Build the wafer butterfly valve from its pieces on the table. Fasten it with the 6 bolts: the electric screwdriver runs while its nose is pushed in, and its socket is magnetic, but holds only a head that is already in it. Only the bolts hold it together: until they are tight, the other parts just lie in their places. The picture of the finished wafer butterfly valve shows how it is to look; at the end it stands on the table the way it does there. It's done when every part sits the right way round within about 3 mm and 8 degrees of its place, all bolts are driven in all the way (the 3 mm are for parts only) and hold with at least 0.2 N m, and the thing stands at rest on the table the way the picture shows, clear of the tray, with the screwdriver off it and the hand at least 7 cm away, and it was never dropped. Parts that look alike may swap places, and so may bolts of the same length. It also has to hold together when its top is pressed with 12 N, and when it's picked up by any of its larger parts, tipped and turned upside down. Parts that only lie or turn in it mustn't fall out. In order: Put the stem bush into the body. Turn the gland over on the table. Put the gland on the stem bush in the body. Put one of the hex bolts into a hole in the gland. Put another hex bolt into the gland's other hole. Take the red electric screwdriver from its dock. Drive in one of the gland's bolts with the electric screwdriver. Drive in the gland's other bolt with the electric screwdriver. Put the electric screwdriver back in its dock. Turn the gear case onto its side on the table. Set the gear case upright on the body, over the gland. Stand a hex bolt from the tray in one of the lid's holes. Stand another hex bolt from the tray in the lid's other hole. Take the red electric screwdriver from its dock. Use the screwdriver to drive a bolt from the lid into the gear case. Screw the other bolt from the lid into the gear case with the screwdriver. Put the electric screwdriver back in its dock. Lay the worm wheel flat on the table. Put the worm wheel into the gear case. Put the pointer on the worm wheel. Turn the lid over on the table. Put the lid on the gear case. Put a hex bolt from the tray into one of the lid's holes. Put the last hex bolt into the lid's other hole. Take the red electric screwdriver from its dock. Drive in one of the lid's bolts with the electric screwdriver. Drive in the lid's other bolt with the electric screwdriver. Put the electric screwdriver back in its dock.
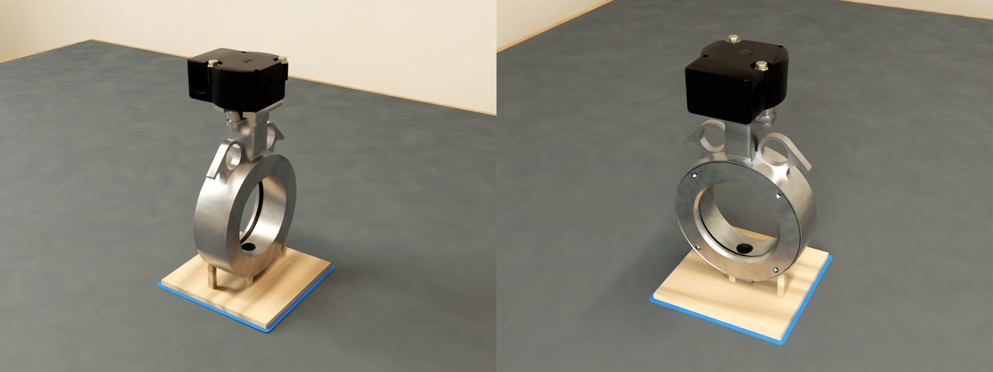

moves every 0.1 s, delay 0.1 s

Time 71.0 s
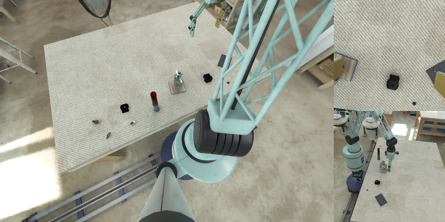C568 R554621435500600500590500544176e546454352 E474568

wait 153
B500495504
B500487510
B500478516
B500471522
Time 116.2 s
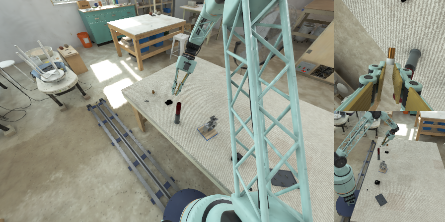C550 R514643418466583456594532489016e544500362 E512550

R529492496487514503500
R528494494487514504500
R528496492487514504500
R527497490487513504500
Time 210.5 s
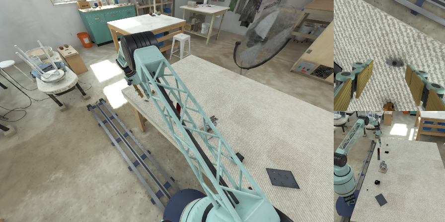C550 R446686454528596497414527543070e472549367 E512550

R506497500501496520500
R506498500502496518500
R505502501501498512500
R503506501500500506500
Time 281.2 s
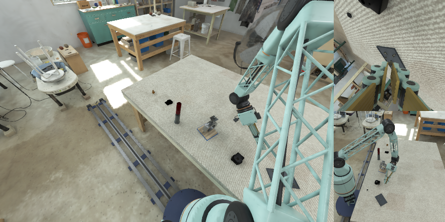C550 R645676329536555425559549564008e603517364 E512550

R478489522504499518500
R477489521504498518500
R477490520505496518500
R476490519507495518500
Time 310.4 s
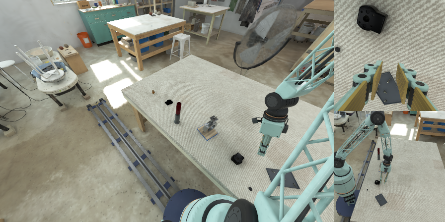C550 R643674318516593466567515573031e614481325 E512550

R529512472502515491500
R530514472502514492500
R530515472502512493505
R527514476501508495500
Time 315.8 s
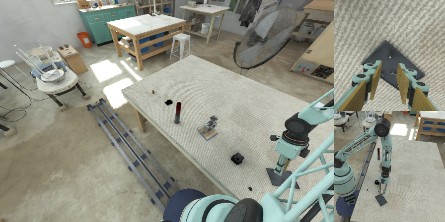C550 R665687296519592465587500549033e640493318 E512550

R501515497
R501514497500499500500
R501511498
R501509498
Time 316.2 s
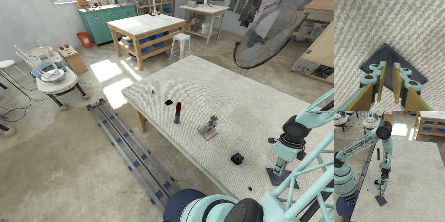C550 R665693295520592465587500550014e644498320 E512550

R501507499
R501504499499500499500
R500502500
R500503500
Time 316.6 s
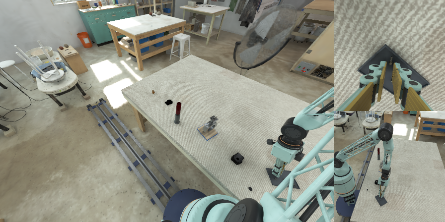C550 R666696294520591464587500550014e646501321 E512550

hold
R500502500
hold
R500501500
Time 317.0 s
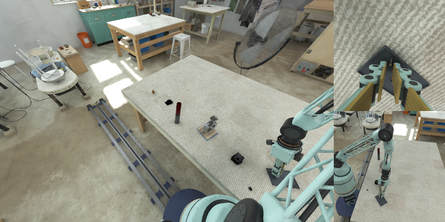C550 R666697294520591464587500550014e646502322 E512550

R500501500
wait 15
R500500500500500500493
hold
hold
hold
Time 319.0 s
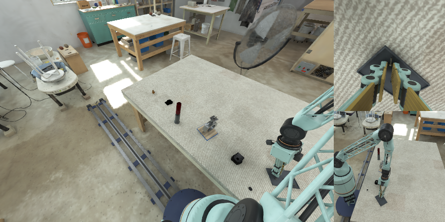C550 R666697294521591464587500550009e646502322 E512550

hold
hold
R500501500500500500497
hold
hold
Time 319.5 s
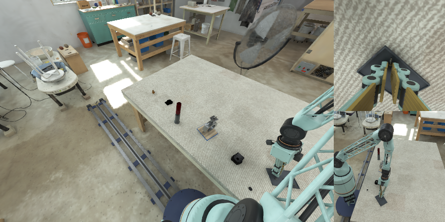C550 R666697294521591464587500550008e647502322 E512550

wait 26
R500498500
R501492500
R501485500
R501481500
R500482500
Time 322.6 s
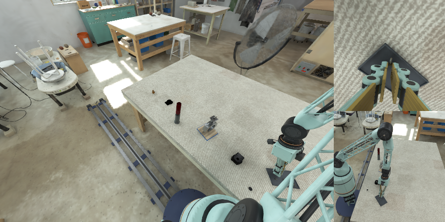C550 R666694294521591464587500550008e645499321 E512550

R500487500
R500492500
hold
R499499500
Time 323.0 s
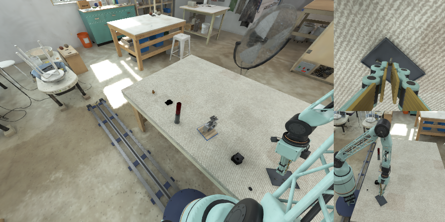C550 R666687294521591465587500550008e641493317 E512550

hold
R500500500
hold
hold
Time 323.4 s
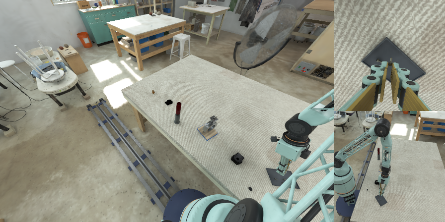C550 R666687294521591464587500550008e641493317 E512550

B500499500
B497495504
B491487510
B484478516
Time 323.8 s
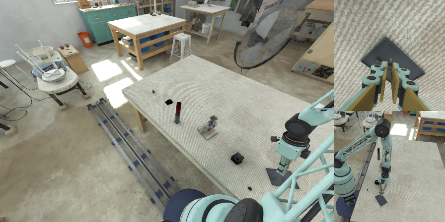C550 R666687294521591464587500550008e641493317 E512550

B478469521
B473462527
B468457532
B464453535
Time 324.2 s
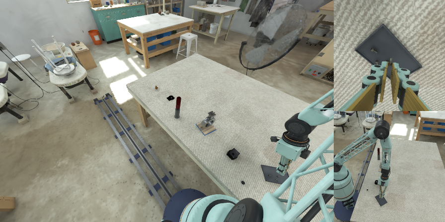C550 R666687294521591464587500550008e641493317 E512550

R500500500501500501500 B460451537
B456451538
B455452539
B456454538
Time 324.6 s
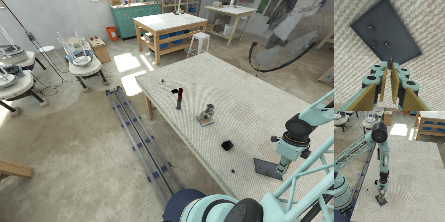C550 R666687294520591465587500550008e641493319 E512550

B457458535
B459463532
B463468529
B469474524
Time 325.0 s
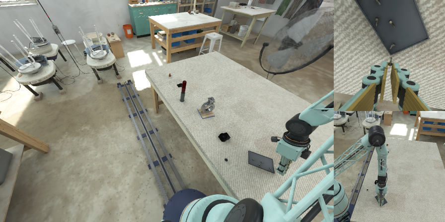C550 R666687294520591465587500550008e641493318 E512550

B476481518
B484488512
B492495506
hold
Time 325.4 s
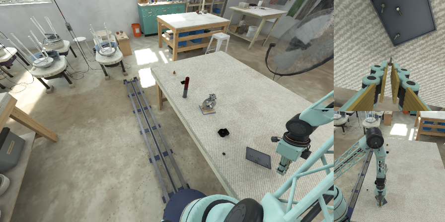C550 R666687294520592465587500550008e641493317 E512550

hold
R501500500499500500500
hold
hold
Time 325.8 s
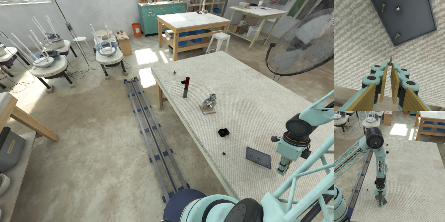C550 R666687294520591464587501550008e641493317 E512550

hold
hold
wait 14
R499496501
R497490503
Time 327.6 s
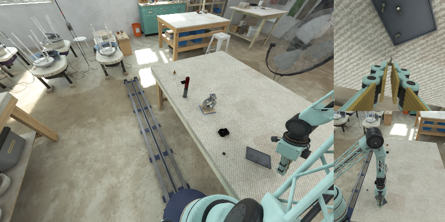C550 R666687294520591464587501550008e641493317 E512550

R493485512500499500500
R487484522499498499500
R482484531497496498500
R478485537494494497500
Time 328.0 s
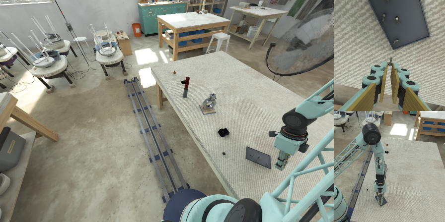C550 R662680301522591464585500552008e634488318 E512550

R477488538492492495500
R479491536492490494500
R480491534492489493500
R480491535491488493500
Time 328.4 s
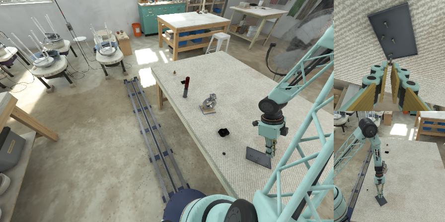C550 R652675317534584458578500563008e615488333 E512550

R479491537491487492500
R479491537491487491500
R477491538491487490500
R476491539492487489500
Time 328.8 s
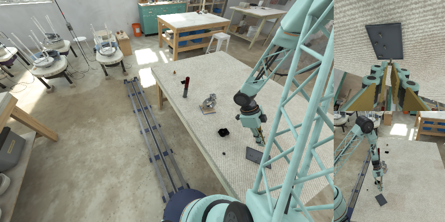C550 R644671331550575456566500575008e595492348 E512550

R475491540492487489500
R475491539492487489500
R475491539493487488500
R474490538493487487500
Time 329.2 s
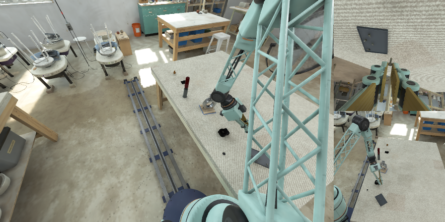C550 R633667348568561459551501586008e572500360 E512550

R474490539493487487500
R474491539494487487500
R475491539495487486500
R474491539495487486500
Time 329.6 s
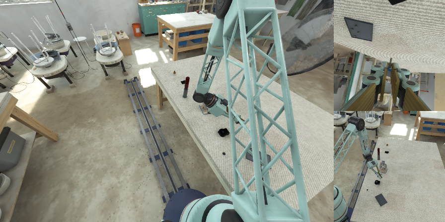C550 R620662367586542470532502595008e551510369 E512550

R474491539495487485500
R474490540496487485500
R474490541497487485500
R475489539498487484500
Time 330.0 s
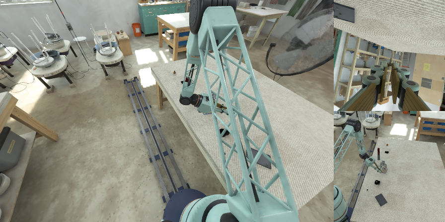C550 R608657384596522483516504599008e533522375 E512550

R476490539498487484500
R476491540499487483500
R476492541499487483500
R475492542500488484500
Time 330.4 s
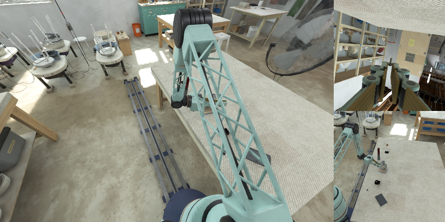C550 R597653401600500500500505600008e519535380 E512550

R476491541501489485500
R477492540501490488500
R480494536501492491500
R482495531500494494500
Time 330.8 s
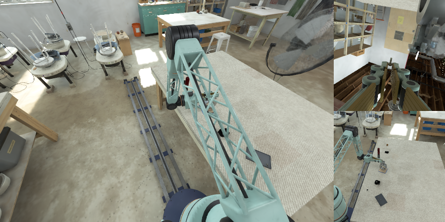C550 R587649419598483511489505599008e512548383 E512550

R485498525
R491500515
R497503508
R500503503500498499500
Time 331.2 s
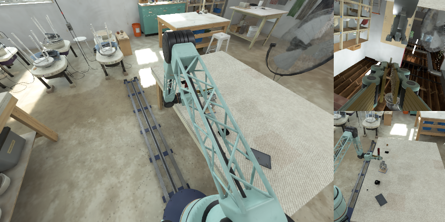C550 R581648428597480514487505599008e509552383 E512550

hold
hold
hold
hold
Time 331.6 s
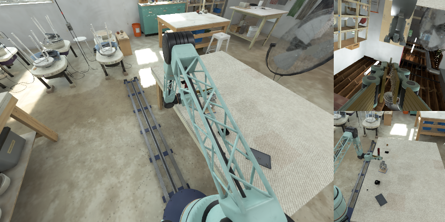C550 R581649428597479515486505599008e508553384 E512550

hold
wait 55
R500503500
R500508500501500500500
R500512500
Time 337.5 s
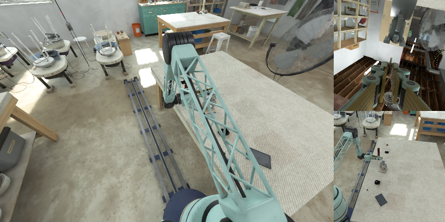C550 R581650428597479515486505599008e508554384 E512550

R500511500500499500500
R499509500500499500500
R499507500501499500500
R500506500
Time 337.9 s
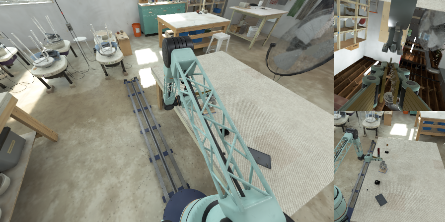C550 R581654428596479516485504599008e508558385 E512550

R501504500
R500503501
R500502500
hold
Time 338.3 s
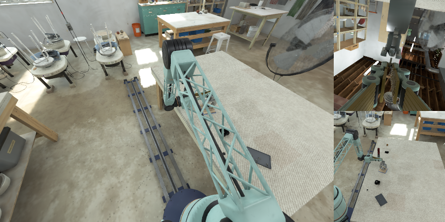C550 R581656428596478516485504599008e508560385 E512550

R500501500
hold
R500502500
hold
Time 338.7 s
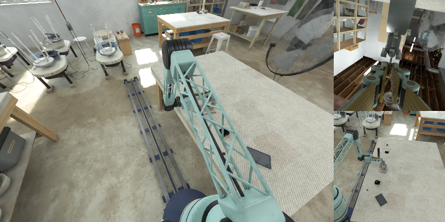C550 R581656428596478516484504599008e508560386 E512550

hold
hold
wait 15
R499501499500501500500
R499502499
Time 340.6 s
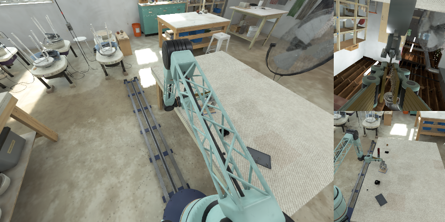C550 R581657428596479516485504599008e508561386 E512550

R500502500
R500502500
R500502500
hold
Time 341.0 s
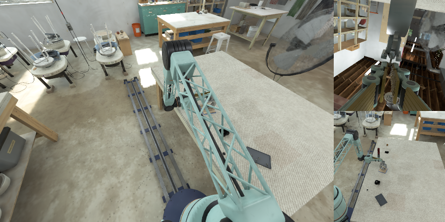C550 R581657428596478515485504599008e508562386 E512550

R500500500
hold
hold
hold
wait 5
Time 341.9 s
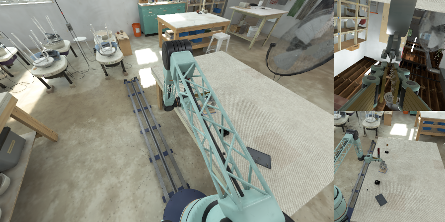C550 R581657428596479515485504599008e508562386 E512550

hold
R500501501
hold
R500501501
hold
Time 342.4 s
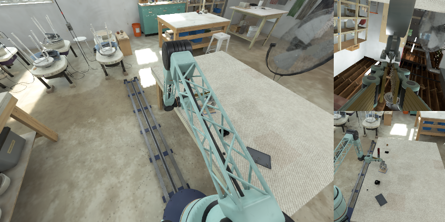C550 R581658428596479515485504599008e508562386 E512550

hold
R500500499
R500500498
R501500499
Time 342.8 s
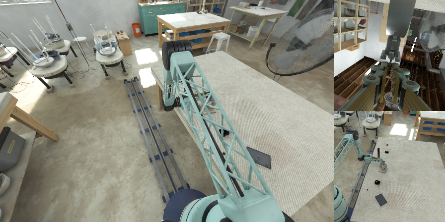C550 R581658428596479515485504599008e508562386 E512550

R502500500
R501500501
hold
R500500501
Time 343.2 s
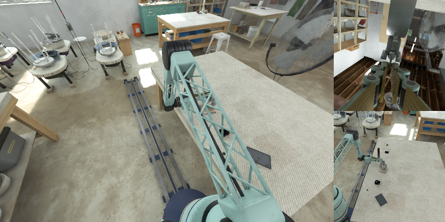C550 R581658428596479515485504599008e508562386 E512550

R500500500
hold
hold
hold
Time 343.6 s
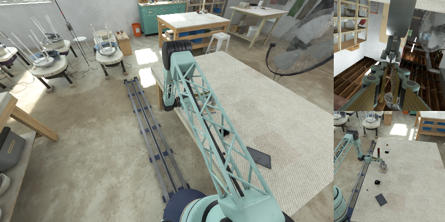C550 R581658428596479515485504599008e508562386 E512550

hold
hold
hold
hold
